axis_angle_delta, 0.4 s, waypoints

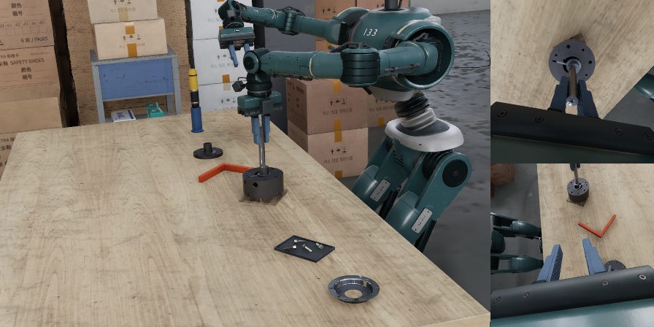R 429 -223 309, 0 71 -71, 100 0 0, 34. L 480 158 167, 1 0 -100, -97 -25 0, 16. Base. Camera 894 1738 660, -21 -92 -32, -97 24 -6

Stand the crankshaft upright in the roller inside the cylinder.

right position: 0.0 0.0 0.0
left position: 0.0 0.0 -0.7; rotation: 0.01 0.02 1.00 2.8; gripper: 0.0
base: 0.0 0.0 0.0
